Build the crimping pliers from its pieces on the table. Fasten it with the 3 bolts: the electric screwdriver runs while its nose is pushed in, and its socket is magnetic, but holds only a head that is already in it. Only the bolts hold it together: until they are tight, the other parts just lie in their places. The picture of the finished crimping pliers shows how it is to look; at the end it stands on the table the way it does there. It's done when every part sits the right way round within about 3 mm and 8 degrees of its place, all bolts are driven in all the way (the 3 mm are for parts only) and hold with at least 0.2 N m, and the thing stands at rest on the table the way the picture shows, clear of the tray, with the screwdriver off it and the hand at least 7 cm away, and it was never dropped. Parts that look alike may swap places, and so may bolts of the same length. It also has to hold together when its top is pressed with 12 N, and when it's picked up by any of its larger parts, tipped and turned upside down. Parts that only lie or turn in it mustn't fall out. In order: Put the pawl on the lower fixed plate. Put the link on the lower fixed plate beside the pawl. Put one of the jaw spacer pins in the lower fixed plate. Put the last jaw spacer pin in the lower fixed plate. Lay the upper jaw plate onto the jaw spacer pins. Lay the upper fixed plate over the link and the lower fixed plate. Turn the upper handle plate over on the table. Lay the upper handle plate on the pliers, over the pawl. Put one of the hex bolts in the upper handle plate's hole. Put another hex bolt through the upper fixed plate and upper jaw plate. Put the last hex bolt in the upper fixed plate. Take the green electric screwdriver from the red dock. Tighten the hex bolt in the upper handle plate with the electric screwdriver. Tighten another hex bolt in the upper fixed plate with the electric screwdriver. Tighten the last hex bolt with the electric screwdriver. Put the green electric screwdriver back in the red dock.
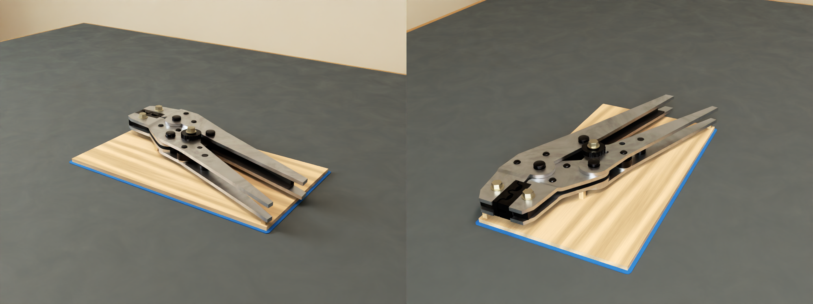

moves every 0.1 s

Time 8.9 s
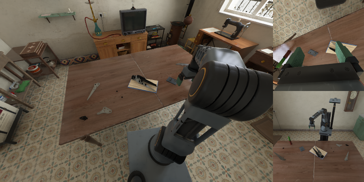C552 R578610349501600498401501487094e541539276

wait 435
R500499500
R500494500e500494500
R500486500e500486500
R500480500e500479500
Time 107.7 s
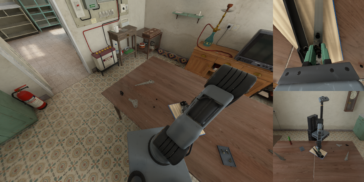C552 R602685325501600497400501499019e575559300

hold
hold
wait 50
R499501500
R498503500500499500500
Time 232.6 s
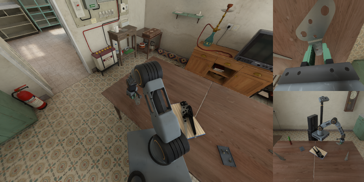C552 R489681372502600500440501420025e511567320

R545489494499508500500
R551496494499509499500
R554500494500510499500
R555500493500510499500
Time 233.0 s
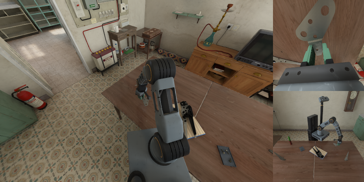C552 R512678369501600499429500429025e522561319

R556499493500510500500
R555499494500510499500
R555499496500511499500
R554499497499511499500
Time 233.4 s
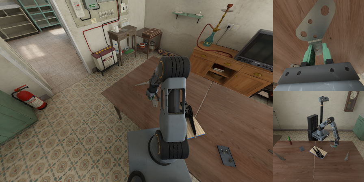C552 R535678367501600499419500441025e534559318

R555498497499510499500
R556498496500510499500
R558498494500510499500
R558498493500510499500
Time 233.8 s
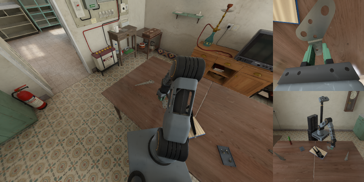C552 R555677365501600499412500452025e546559317

R557497493500510499500
R555499495500511499500
R554500495500511500500
R554500496500510500500
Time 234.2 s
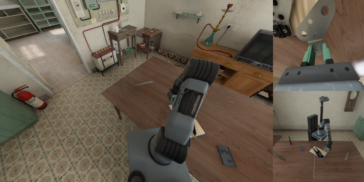C552 R578677362501600499406500466025e558560315

R554499496500510499500
R550502496499509499500
R544505496499508499500
R535508496500507499500
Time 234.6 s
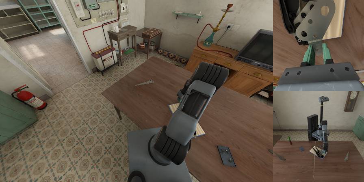C552 R599678360501600498402500478025e568564313

R527510497500505499500
R517512499500503500500
R509512500
R503510499
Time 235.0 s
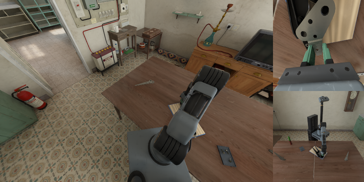C552 R607683359501600498401501483025e574569314

R500506499
R500503499
R500501500
hold
hold
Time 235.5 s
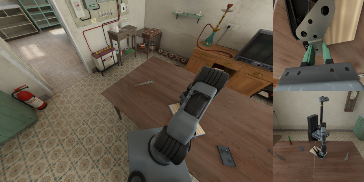C552 R607685359501600498401501483025e574570315

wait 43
R499500500
R498501499500501500500
R497503499
R499504499
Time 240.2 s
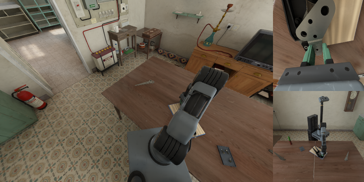C552 R606686359501600499401501484025e574571315

R500505500
R500505500
R500505500
R500504500
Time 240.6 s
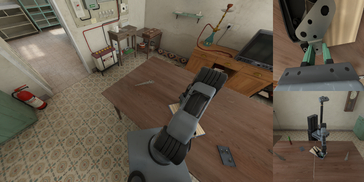C552 R606688359501600498401501484025e575572316

R500503500
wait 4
R500500500500500500515
R500500500500500500505
hold
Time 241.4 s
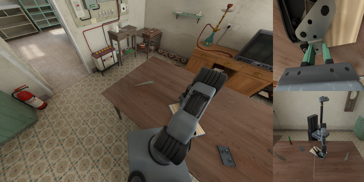C552 R606689359501600499401501484025e575572316

hold
hold
hold
hold
hold
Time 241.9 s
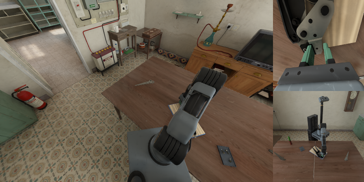C552 R606689359501600499401501484030e575573316

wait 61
R500498500
R500494500
R499488500
R498483501500502500500
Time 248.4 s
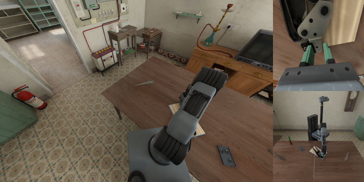C552 R606686359501600499401501484030e574571315

R498479505500505500500
R496479509499509500500
R494479515499515500500
R491483520500521500500
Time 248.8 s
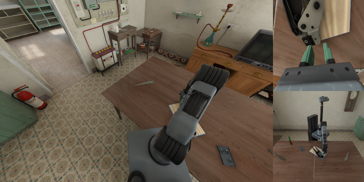C552 R605678362501600498400501497030e571567314

R488490525500526500500
R486497529500529500500
R485499531500531500500
R485499529500529500500
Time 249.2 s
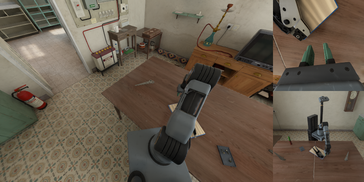C552 R600675374501600497407502537030e567569319

R487499525500525500500
R490500520501519500500
R494499515501513500500
R496500509500508500500
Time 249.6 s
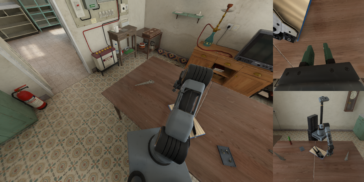C552 R596674382501600497422503562030e565573323

R498500504
hold
hold
hold
hold
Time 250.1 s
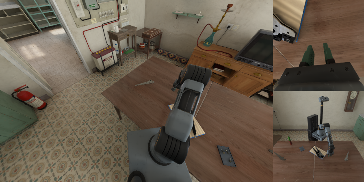C552 R595675383501600497424503565030e565574323

R501500500 B497500496
R505500498500501500500 B489500488
R512500494501503501500 B478500477
R519499490501504501500 B467501466
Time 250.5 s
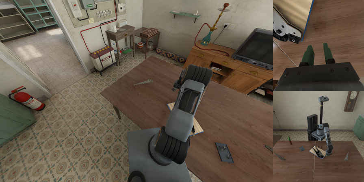C552 R598675382501600497425503566030e566574322

R523499489500505500500 B458502455
R524499489500505500500 B450503447
R522500490500505500500 B443503441
R518500490500504500500 B437504436
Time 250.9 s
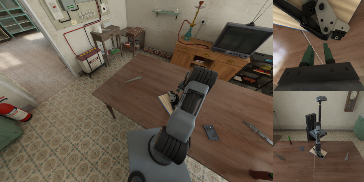C552 R606675379500600497429502570030e573574317

R514500492500503500500 B432504431
R513499492500502500500 B430505428
R509499495 B429505428
R505501498500501499500 B429505427
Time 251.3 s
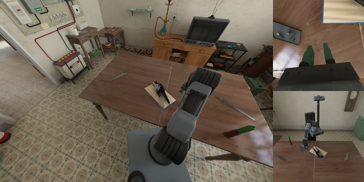C552 R612675375500600497432502573030e573575319

R501500499 B432504432
R496499502500500500500 B437504436
R491500505500499500500 B442504440
R489500505500498500500 B448503447
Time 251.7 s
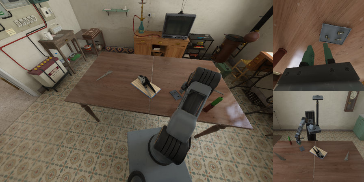C552 R611675376500600497432502573030e573575320

R486500507500497500500 B457502458
R481500510500496500500 B466502468
R479501511500496500500 B477501476
R478500511500495500500 B487501488
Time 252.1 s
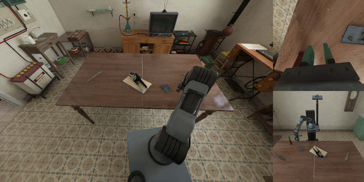C552 R604675379500600498428502570030e569574322

R477500512500495500500 B498501495
R482500509 B509501491
R494501503 B520500482
R508501497500501500500 B530500470
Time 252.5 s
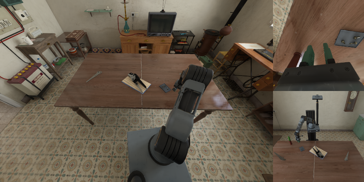C552 R598674383501600498425502567030e566574323

R517501492500503500500 B539499461
R519500491500504500500 B548498454
R517500492499504500500 B556497448
R514500493499503500500 B561497445
